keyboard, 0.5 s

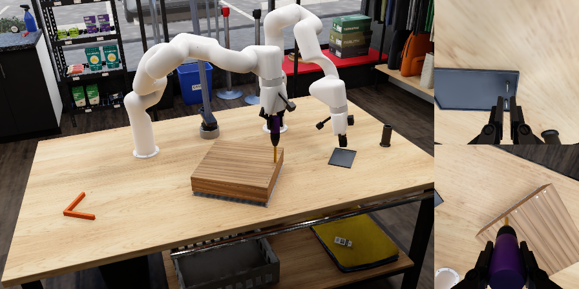R 177 672 1350, 6 100 -7, -82 1 -57, 36. L 510 891 1562, 19 98 -9, 40 0 92, 9. Camera 946, -3 49 87, 100 6 0

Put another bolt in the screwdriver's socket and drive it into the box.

R> f1 x36
